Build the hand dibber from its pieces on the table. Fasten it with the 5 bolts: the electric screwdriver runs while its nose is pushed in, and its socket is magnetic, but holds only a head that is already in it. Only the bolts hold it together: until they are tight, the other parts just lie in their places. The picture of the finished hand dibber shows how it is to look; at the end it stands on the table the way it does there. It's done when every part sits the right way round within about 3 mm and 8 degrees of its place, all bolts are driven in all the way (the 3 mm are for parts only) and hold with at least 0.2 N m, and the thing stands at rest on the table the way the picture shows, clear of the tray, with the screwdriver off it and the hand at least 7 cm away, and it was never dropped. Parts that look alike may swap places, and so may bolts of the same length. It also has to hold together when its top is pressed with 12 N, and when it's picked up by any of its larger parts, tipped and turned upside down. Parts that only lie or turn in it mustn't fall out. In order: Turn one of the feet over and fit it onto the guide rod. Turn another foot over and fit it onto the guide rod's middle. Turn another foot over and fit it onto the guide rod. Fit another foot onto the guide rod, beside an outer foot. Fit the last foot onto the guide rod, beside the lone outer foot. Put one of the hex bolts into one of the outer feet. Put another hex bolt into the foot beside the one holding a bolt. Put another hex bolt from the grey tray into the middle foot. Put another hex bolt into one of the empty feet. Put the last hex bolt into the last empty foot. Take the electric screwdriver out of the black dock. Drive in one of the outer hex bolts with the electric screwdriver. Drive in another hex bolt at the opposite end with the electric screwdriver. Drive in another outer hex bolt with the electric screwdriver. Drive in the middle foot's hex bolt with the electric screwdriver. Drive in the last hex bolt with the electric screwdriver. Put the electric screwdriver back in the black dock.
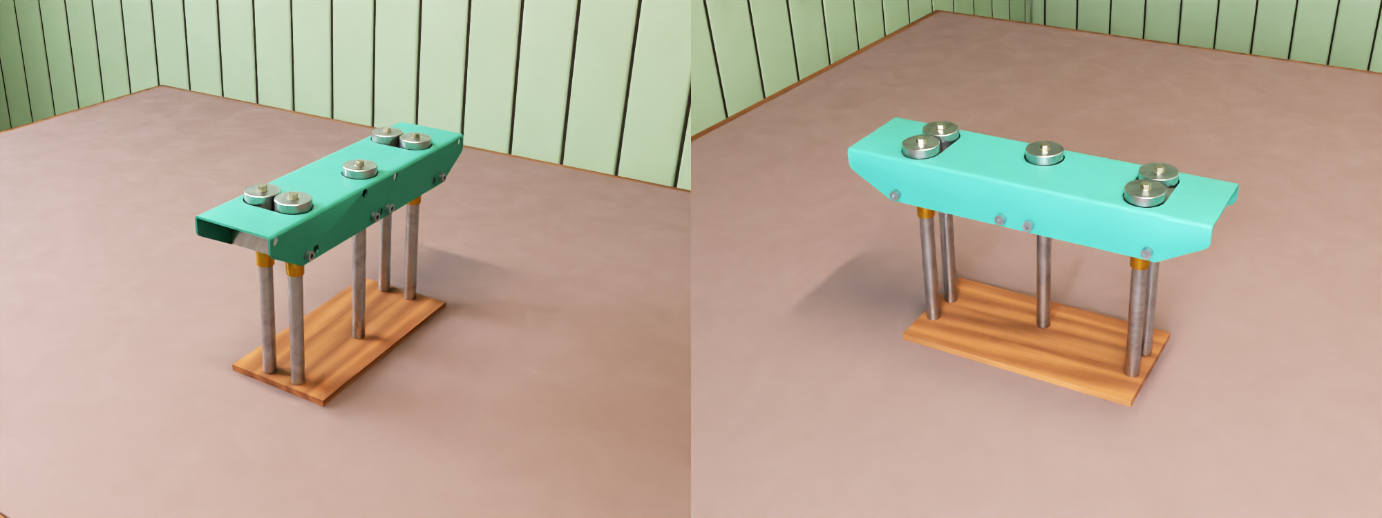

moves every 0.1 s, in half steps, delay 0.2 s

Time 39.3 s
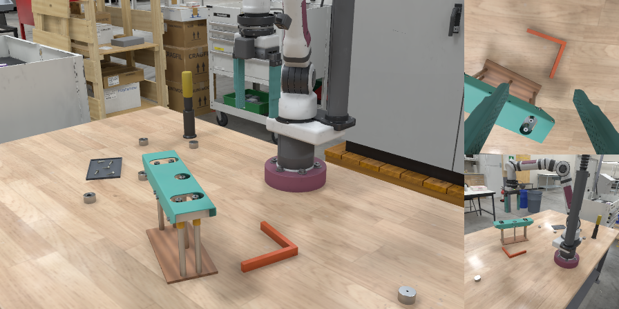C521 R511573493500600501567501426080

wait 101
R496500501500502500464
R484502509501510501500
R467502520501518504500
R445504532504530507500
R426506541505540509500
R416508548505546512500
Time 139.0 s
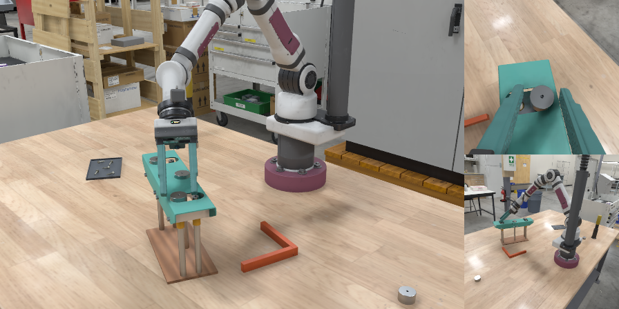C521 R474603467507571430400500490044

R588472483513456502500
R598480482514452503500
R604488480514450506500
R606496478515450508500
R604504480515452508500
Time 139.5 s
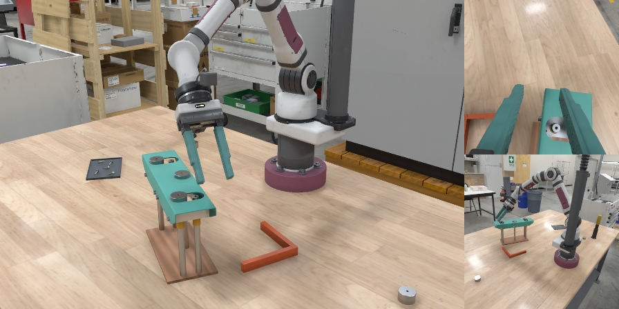C521 R493595464526577442409500459044

R604510483517454509500
R605516481518456511500
R604522480518458513500
R601530480516460515500
R598536480515462516500
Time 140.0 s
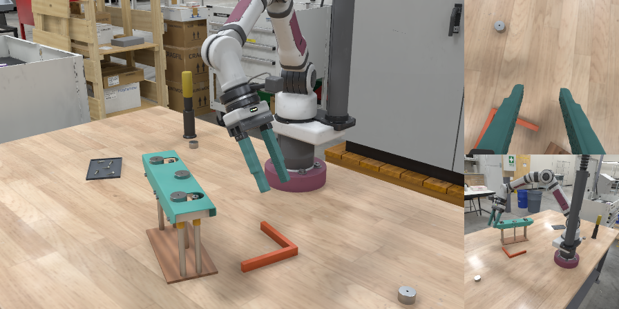C521 R520598459536587468433501426044

R595542482511466517500
R594548484509468519500
R593552482509472519500
R591556484509474522500
R588560483506476521500
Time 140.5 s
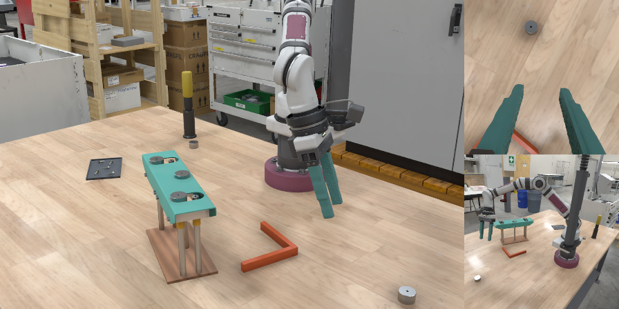C521 R542607454529595488456502410044

R583564483505476520500
R581566482503478521500
R580568483502480520500
R568570486499484517500
R556568489499488514500
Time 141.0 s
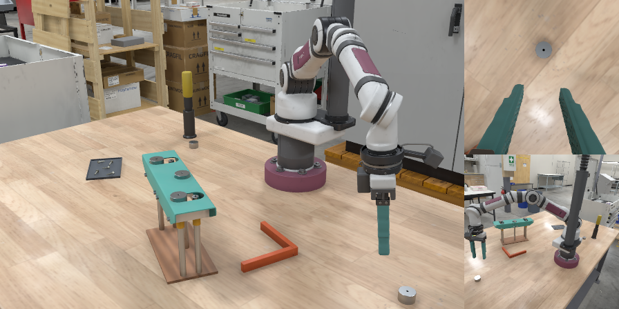C521 R567624450509600500478502402044

R534556493500492508500
R514540495
R503520497
hold
hold
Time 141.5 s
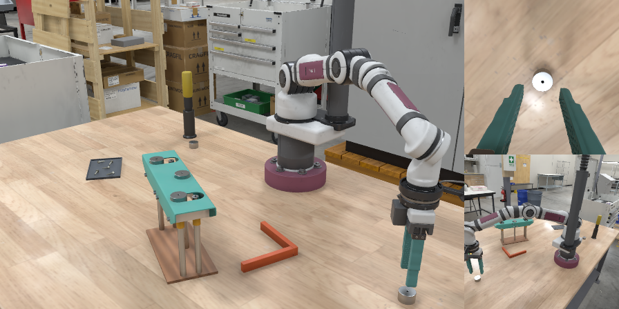C521 R576637448500600502486501401044

R499500499
hold
hold
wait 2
R500508500
R501518499
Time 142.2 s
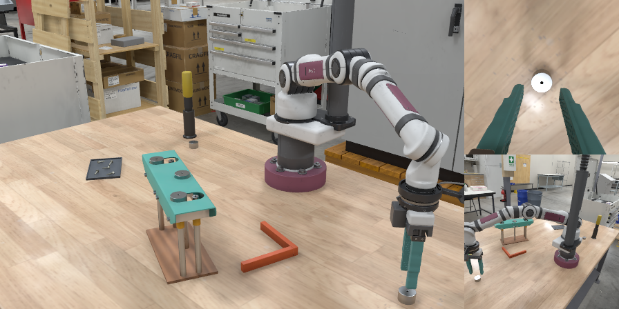C521 R576638448500600501486501401044

R501528499
R500530500
R500530500
R500524500
R501516501
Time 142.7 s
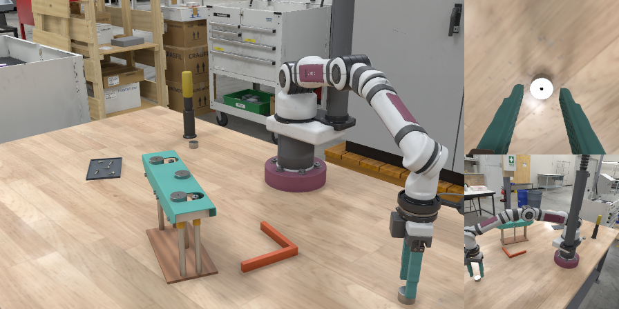C521 R576644448500600501486501401044

hold
hold
R501500499500500500460
R500500500500500500460
R500500500500500500460
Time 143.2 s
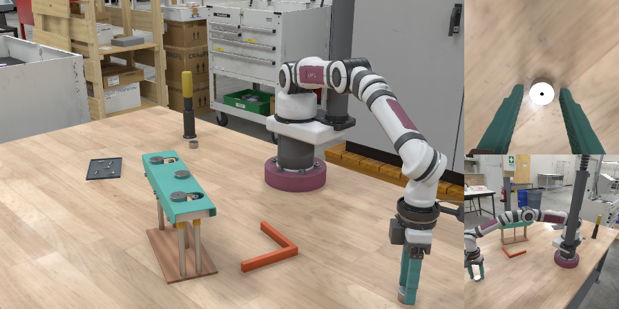C521 R576647448500600501486501401044

hold
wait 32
R499492499
R497476500
R489458502
R474440508
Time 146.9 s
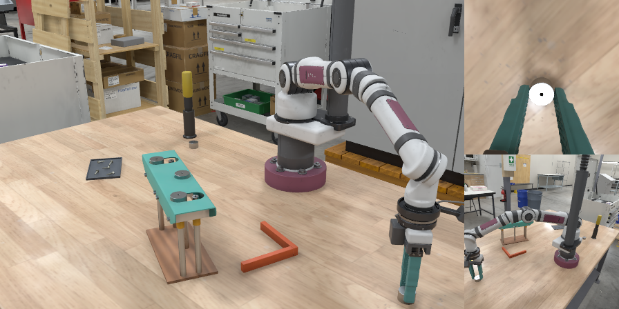C521 R576646448500600501486501401030

R459426511500498500500
R444420514
R436420516501498501500
R429422517
R426426520501498501500
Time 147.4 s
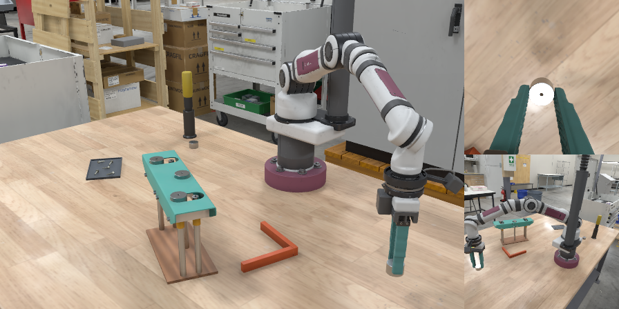C521 R570633449501600500487500401030

R423428520
R421430521503498503500
R419434521503498503500
R417438522503498500500
R414444522503498500500
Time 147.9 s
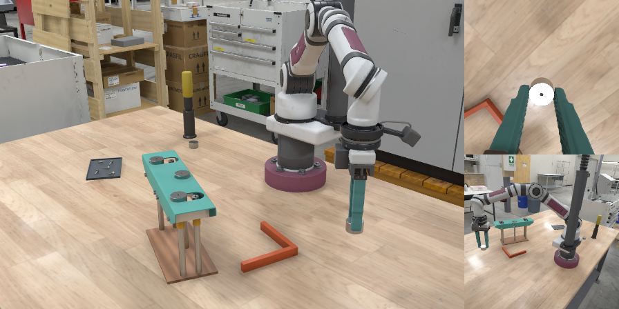C521 R552613454501600500488500401030

R410448524501498501500
R407454523501496501500
R404462526
R401470526501498501500
R399478526
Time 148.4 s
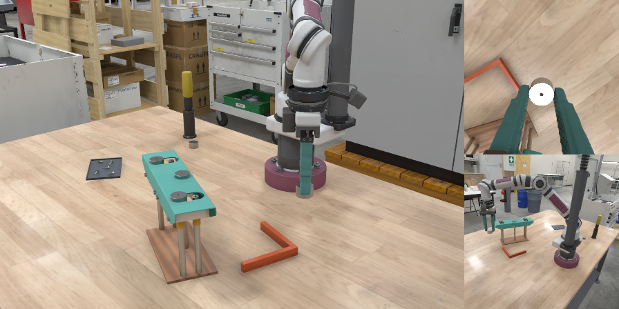C521 R528597460501600500491500400030

R397486525501498501500
R397496527501496501500
R397508527
R400518525
R409526522500498503500
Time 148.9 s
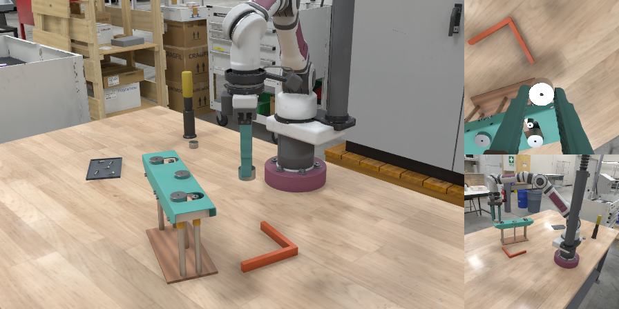C521 R502592467501600501493501400030

R429530517
R456532511
R479528503
R493514501500500500500
hold
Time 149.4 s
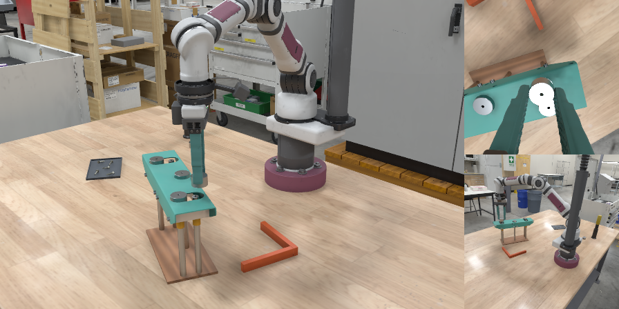C521 R482599472501600501495501400030

hold
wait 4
R499502499
R499506496
R499508496
R497508497
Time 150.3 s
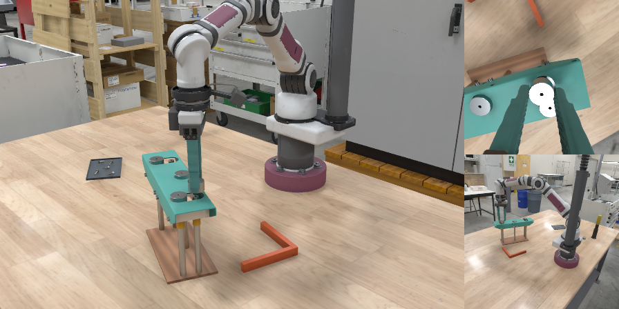C521 R481601472501600501495501400030

R497506497
R499504499
R500504500
R500504500
R500504500
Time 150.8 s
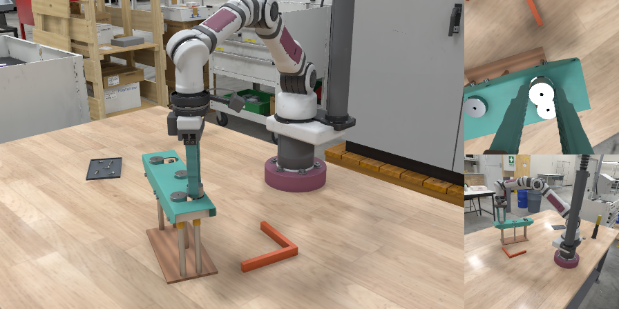C521 R481603471501600501495501400030

R500504500
R500506500
hold
R500506500
R500506500
